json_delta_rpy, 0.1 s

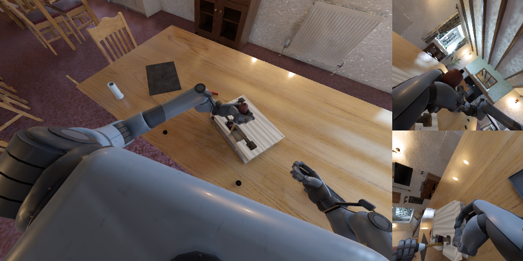R 360 -285 121, 35 94 1, 77 -29 -56, 0, tips 18 39 107, 24 50 109, 6 43 72, -13 41 64. L 421 -75 212, -68 -73 3, -74 68 -3, 0, tips 39 -59 105, 24 -37 71, 6 -35 70, -12 -32 64. Base. Head 21 62. Camera 111 23 648, 43 17 -88, 36 -93 0

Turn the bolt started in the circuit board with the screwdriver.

{"left": {"position": {"x": 3.9, "y": -3.3, "z": 0.1}, "rotation": {"roll": -0.2, "pitch": -0.1, "yaw": 4.3}}}
